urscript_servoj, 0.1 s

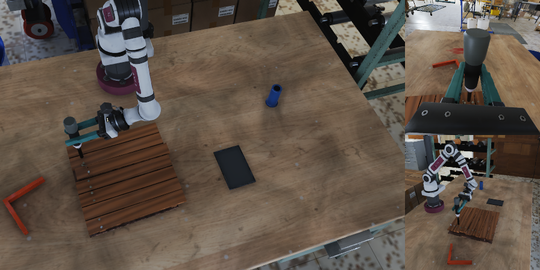R joints -4 38 116 -101 92 -54, 335 -206 192, -9 -94 -32, -100 10 0, 29. Camera 1003 -117 1210, -47 24 -85, 32 94 8
servoj([-0.0663, 0.6641, 2.0211, -1.7654, 1.6140, -0.9428])
rq_move(162)

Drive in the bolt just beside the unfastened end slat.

servoj([-0.0661, 0.6466, 2.0607, -1.7614, 1.6102, -0.9212])
rq_move(255)
